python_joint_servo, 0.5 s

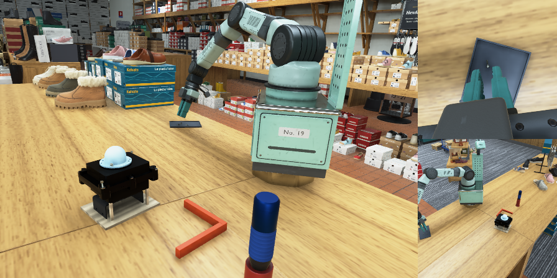R joints 62 70 23 72 2 43 -100, 448 -415 55, 27 28 -92, 72 -70 0, 16. Camera 81 870 389, 17 -93 -32, -98 -19 4
arm.servo_j([1.077, 1.228, 0.397, 1.248, 0.037, 0.756, -1.748])
arm.gripper.move(0.016)

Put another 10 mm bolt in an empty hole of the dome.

arm.servo_j([1.219, 1.379, 0.562, 1.145, 0.115, 0.860, -1.926])
